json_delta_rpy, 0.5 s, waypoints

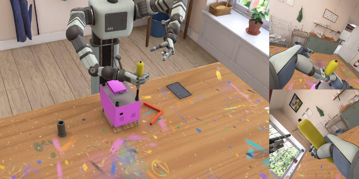R 678 -20 338, 2 100 5, 100 -2 1, 0, tips 11 47 97, 17 37 103, 4 32 100, -10 36 101. L 653 39 430, 23 -91 -34, -97 -24 0, 59, tips 12 10 103, 13 -86 105, 6 -36 62, -8 -34 56. Base. Camera 1753 -579 1218, -71 32 -63, 37 93 7

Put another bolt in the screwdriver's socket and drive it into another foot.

{"right": {"position": {"x": 0.1, "y": -0.3, "z": -3.9}, "rotation": {"roll": -0.1, "pitch": 0.0, "yaw": 0.0}, "thumb": {"thumb_x": 5.2, "thumb_y": 16.9, "thumb_z": -9.9}, "index": {"index_x": -1.9, "index_y": -15.5, "index_z": -8.4}, "middle": {"middle_x": 0.4, "middle_y": -0.7, "middle_z": -0.7}, "ring": {"ring_x": 0.2, "ring_y": -1.2, "ring_z": -0.7}}, "left": {"position": {"x": 4.5, "y": -20.3, "z": -8.0}, "grip": 0.48, "thumb": {"thumb_x": 0.1, "thumb_y": -12.7, "thumb_z": 1.0}, "index": {"index_x": 0.1, "index_y": 12.5, "index_z": 0.8}, "middle": {"middle_x": 0.0, "middle_y": -0.9, "middle_z": -0.8}, "ring": {"ring_x": 0.0, "ring_y": 0.0, "ring_z": 0.1}}, "base": {"forward": 0.0, "left": 0.1, "turn_left": 0.0}}
